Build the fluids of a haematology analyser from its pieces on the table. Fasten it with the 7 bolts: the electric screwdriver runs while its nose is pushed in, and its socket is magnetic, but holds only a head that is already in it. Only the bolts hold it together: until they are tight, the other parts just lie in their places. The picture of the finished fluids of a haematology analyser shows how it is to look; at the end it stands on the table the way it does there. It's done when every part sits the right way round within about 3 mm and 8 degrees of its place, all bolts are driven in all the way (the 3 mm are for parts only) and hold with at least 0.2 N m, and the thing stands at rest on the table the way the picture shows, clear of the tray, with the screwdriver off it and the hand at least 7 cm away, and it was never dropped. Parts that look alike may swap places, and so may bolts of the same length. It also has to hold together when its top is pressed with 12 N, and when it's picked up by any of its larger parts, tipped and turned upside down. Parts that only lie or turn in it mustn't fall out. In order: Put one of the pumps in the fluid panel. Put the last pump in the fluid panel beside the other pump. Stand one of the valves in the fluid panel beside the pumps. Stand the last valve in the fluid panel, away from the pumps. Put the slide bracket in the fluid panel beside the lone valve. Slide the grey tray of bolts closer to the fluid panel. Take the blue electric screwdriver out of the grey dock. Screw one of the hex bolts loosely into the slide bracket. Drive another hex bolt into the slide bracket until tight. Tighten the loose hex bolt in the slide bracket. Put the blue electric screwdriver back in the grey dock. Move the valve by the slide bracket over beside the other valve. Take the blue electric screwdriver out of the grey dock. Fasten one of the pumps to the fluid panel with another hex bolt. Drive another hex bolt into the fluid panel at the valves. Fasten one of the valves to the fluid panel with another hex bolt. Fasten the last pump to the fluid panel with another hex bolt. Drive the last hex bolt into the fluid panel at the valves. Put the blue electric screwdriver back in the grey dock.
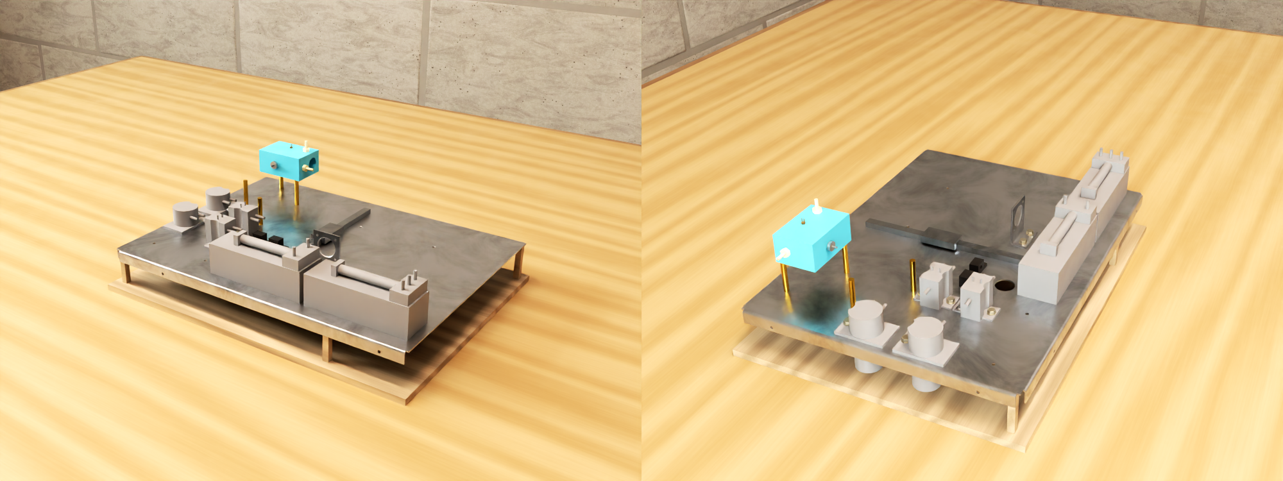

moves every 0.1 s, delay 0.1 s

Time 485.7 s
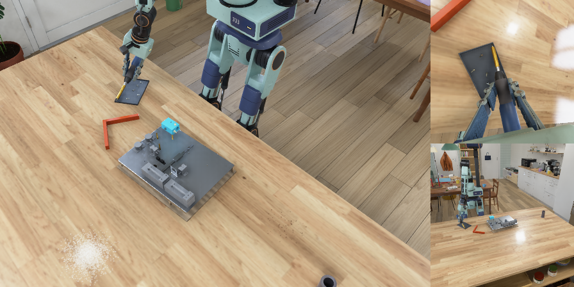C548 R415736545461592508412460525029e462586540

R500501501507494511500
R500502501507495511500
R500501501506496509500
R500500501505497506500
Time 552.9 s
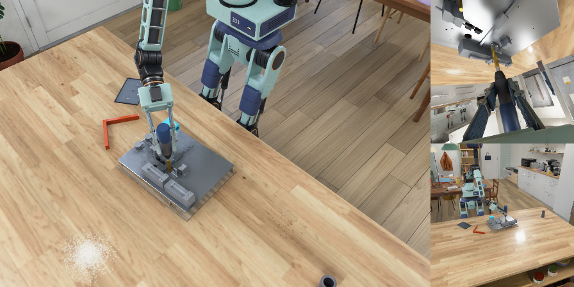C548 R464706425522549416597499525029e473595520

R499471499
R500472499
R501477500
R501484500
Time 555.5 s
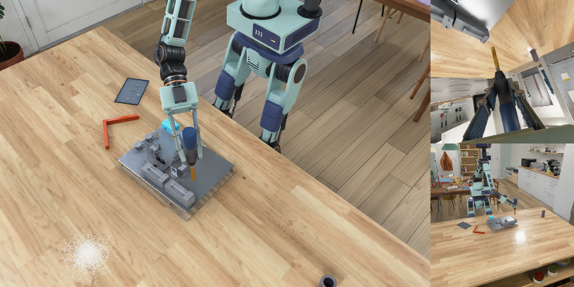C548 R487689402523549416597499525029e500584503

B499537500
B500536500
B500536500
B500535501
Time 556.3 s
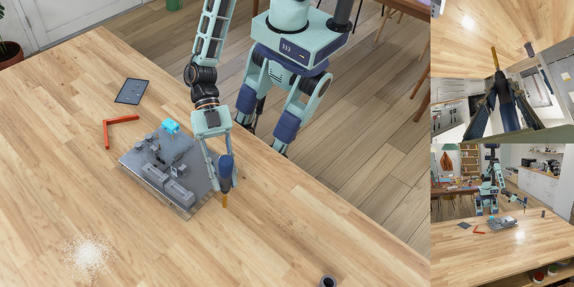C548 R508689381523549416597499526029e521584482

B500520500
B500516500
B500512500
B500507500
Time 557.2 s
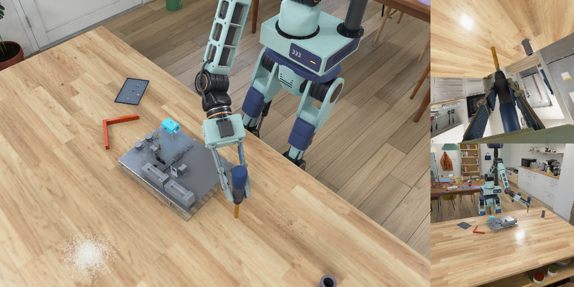C548 R514689375523549416597499526029e526584477

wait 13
R503500498
R508500495500499500500
R516500489500498500500
R523500483500497500500
R531500478500496500500
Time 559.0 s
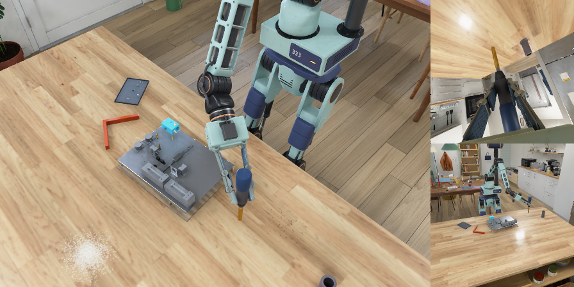C548 R517690372524549416596499527029e527584475

R537500474500495500500
R540501473500495500500
R540501472499495500500
R540501472499495500500
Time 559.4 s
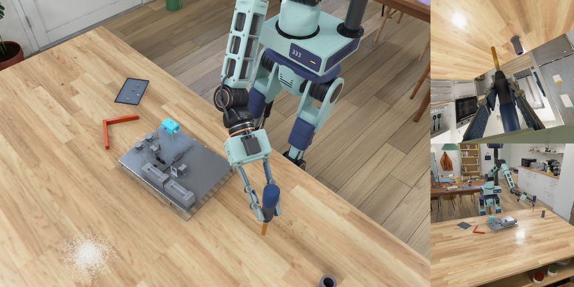C548 R535691360531549419594498535029e533588468

R539501472500495500500
R540499471500495499500
R541499471499495499500
R539500471499495500500
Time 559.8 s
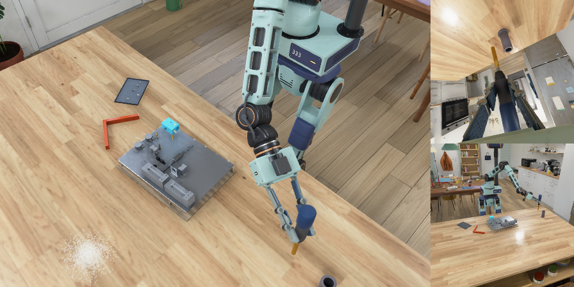C548 R553691347538549422590498542029e539594461

R537500472499495500500
R530505478499496500500
R520511486
R509512494499499500500
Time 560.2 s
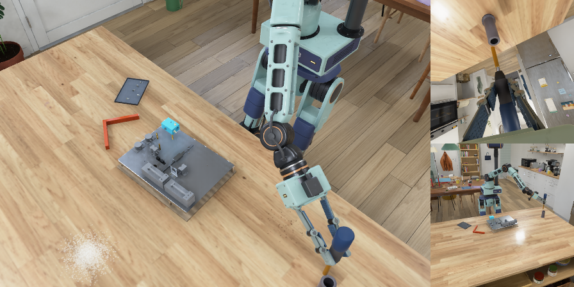C548 R567692337543548424588498548029e544600456

R503510499
R500505501
R499501500
hold
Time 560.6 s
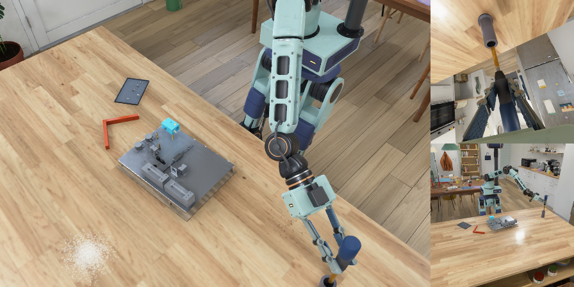C548 R569697335544548424587498549029e544605454

hold
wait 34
R500500501
R500503501
R499507501
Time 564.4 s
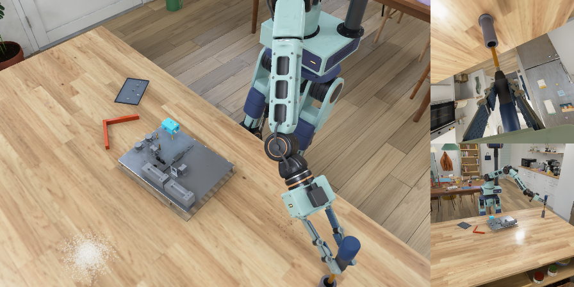C548 R569698336544548424587498549029e544605453

R498510500
R499514500
R500517500
R501520500
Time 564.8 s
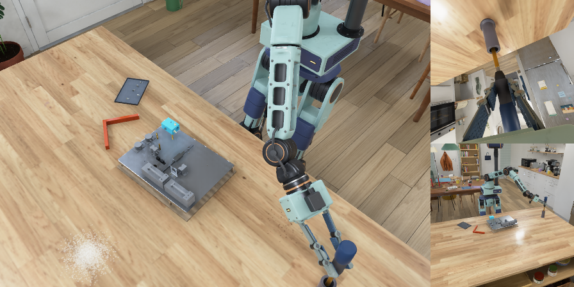C548 R569704336544548424587498549029e543610452

R501519500
R501520501
R501519501
R500517501
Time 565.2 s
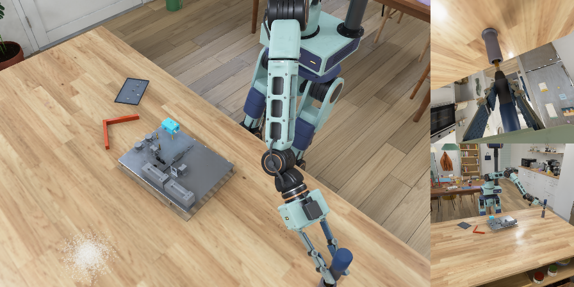C548 R569713336544548424587498549029e543617450

R500511501
R500505501
hold
hold
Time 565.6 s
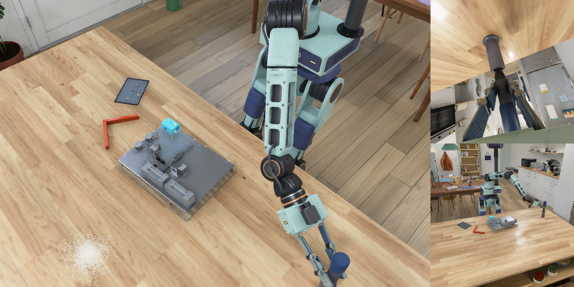C548 R569716336544548424587498549029e542619449

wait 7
R500500500
R499501500
R499502500
R499503500
R500504501
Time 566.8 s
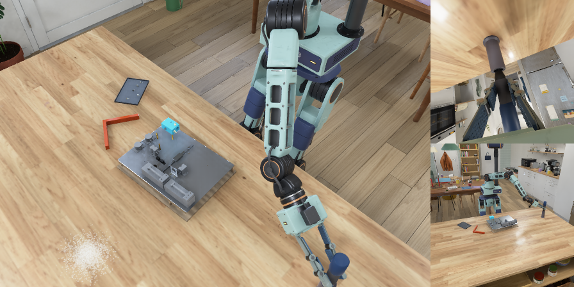C548 R569718336544548424587498549029e542620449

R500504500
R500504500
R500505500
R500506501
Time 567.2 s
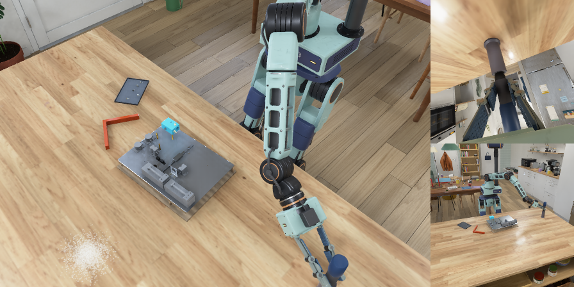C548 R569720336544548424587498549029e542622448

R499505500
R499505500
R500500500500500500500
R499500500
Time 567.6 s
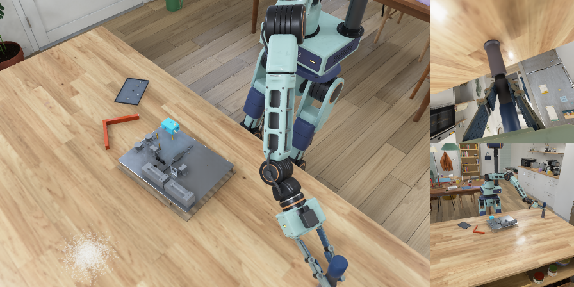C548 R569721336544547424587498549029e542623448

hold
hold
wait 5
R499501500500500500523
hold
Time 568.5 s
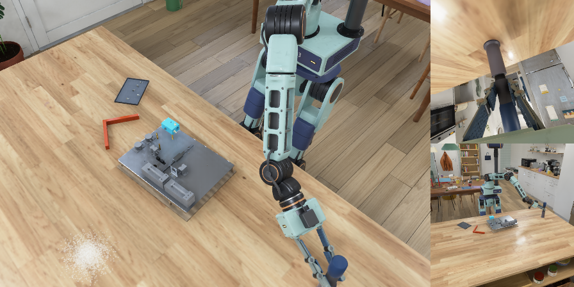C548 R569720336544547424587498549029e542623448

hold
hold
hold
hold
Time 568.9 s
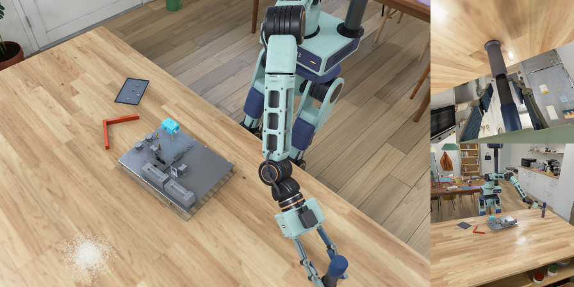C548 R569721336544547424587498549052e542623448

hold
hold
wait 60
R499498502
R497496506
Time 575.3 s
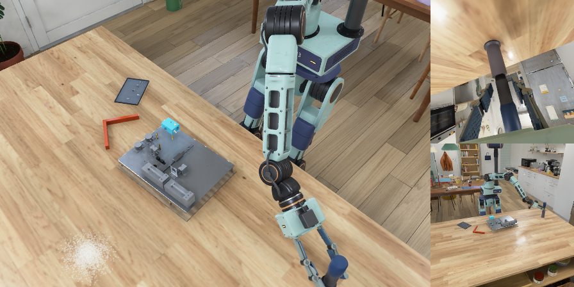C548 R569721336544547424587498549052e542623449

R494491511
R491488516
R487483521501500500500
R485480525501501500503
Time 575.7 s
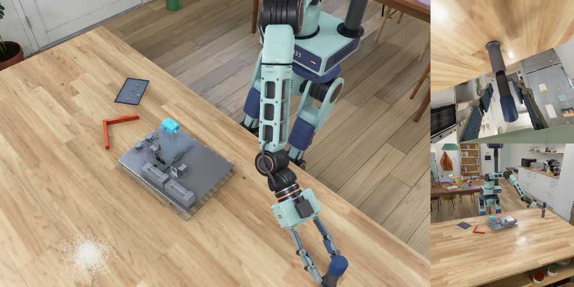C548 R566717341544547424587498549052e540617451

R478482528502505503500
R472489530504511506495
R466496531506517508500
R463501532508520509493e527465509
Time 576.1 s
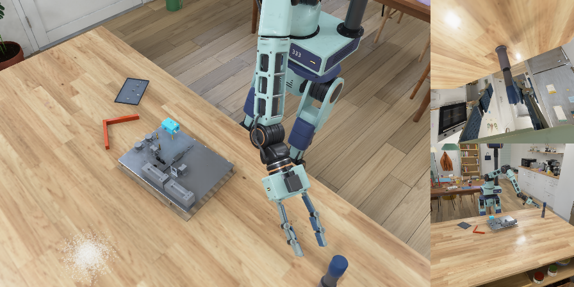C548 R553710355527554421594503534050e539598459

R461503534510520509500
R461502535511521508500
R461503535512521506500
R461503535513520505500
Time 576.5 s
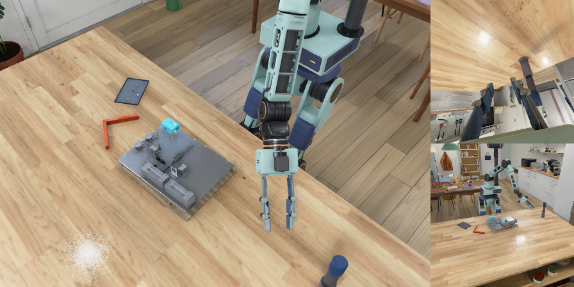C548 R536711371497568426599511506047e552587462

R461503534513519504497
R461502534514519503495
R462502534514518501500
R462502534514517499500
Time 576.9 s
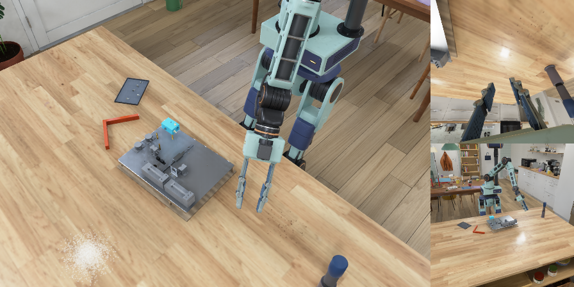C548 R520712385477580445597515482042e558581465

R461503535514517497500
R462504534514517496500
R463504534513516494497
R463504534513514492496
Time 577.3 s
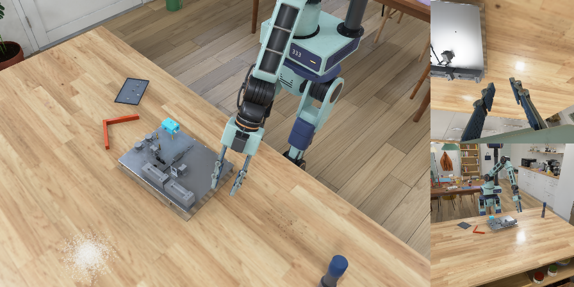C548 R503714400472591469591515461039e551580467

R462503534512513491500
R463502534511513490500
R464501534510512488500
R465500533508511487500
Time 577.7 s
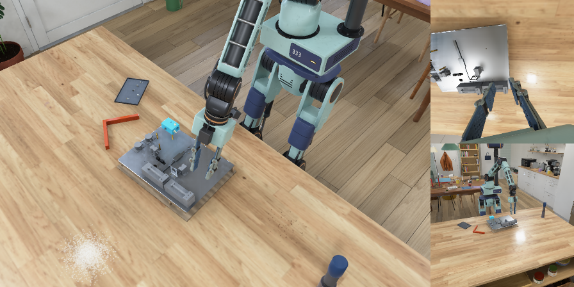C548 R487715415483598489584509447038e534583472

R468500529506509488500
R474501524505507489500
R481501517504505492500
R489501511502503495500
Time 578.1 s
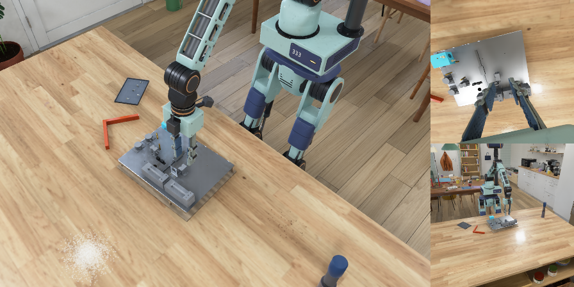C548 R475715426498600499578501438038e521588477

R495501505501502497500
R498500502500501499500
hold
hold
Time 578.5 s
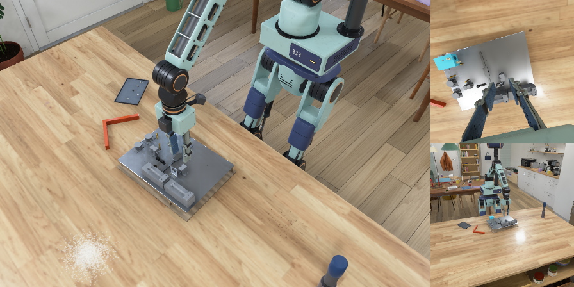C548 R474715427501600499577499437038e519589478

hold
hold
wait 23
R500501500500500500503
R500504500
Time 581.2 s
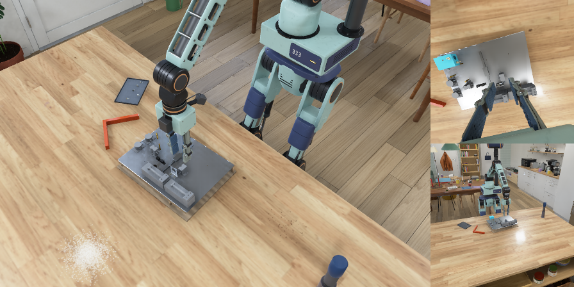C548 R474715427501600499577499437039e519589478

R499508500500500500490
R500515500500501501500
R500522500500501501491
R501524500
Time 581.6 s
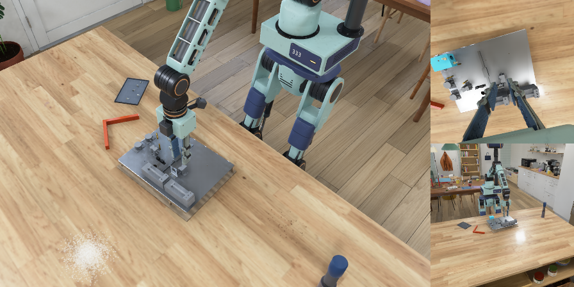C548 R474721427500600499577500436026e518592476

R500523501500501500497
R500519501
R500513500
R500509500
